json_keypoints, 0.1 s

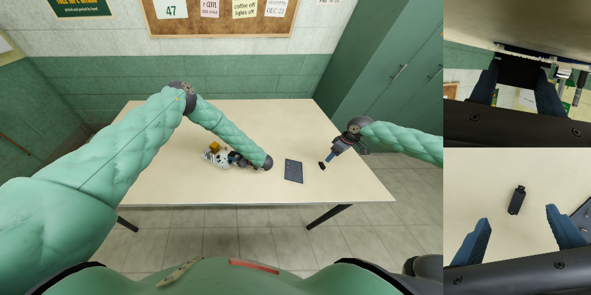R 625 -601 104, 0 1 -100, -51 86 1, 70. L 704 -76 32, 56 74 -38, -80 60 0, 42. Base. Head -1 47. Camera 141 -10 720, 67 0 -74, -1 -100 -1
{"right": {"points": [624.6, -601.8, 223.7, 647.9, -639.5, 103.4, 602.2, -562.0, 103.9]}, "left": {"points": [637.0, -164.1, 77.7, 679.2, -57.1, 31.7, 728.4, -94.2, 31.7]}, "base": [0.0, 0.0, 0.000], "head": [-0.011, 0.825]}

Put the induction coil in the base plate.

{"right": {"points": [624.6, -601.7, 223.9, 647.9, -639.5, 103.7, 602.2, -562.0, 104.1]}, "left": {"points": [637.5, -163.0, 77.7, 673.4, -51.5, 31.5, 734.5, -97.7, 30.9]}}
